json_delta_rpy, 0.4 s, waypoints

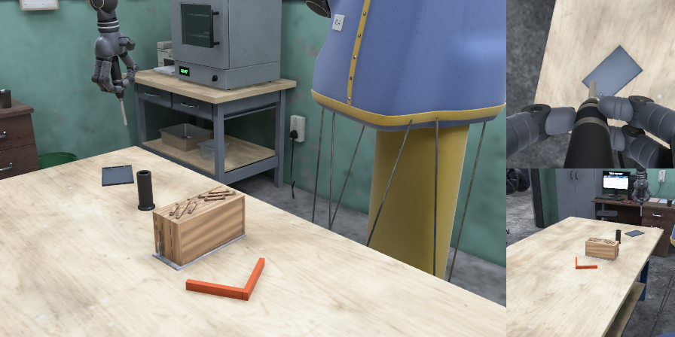R 703 -398 274, -8 -6 -99, 83 55 -10, 15, tips 0 -23 159, 15 16 158, -15 14 160. Base. Camera 939 1100 593, -39 -85 -37, -91 41 0

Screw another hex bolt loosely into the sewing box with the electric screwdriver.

{"arm": {"position": {"x": 6.0, "y": -40.6, "z": -30.3}, "rotation": {"roll": -1.6, "pitch": -2.1, "yaw": -16.9}, "grip": 0.00, "thumb": {"thumb_x": 0.0, "thumb_y": 11.8, "thumb_z": -5.9}, "index": {"index_x": 0.0, "index_y": -10.0, "index_z": -5.0}, "middle": {"middle_x": 0.0, "middle_y": -8.9, "middle_z": -4.1}}}
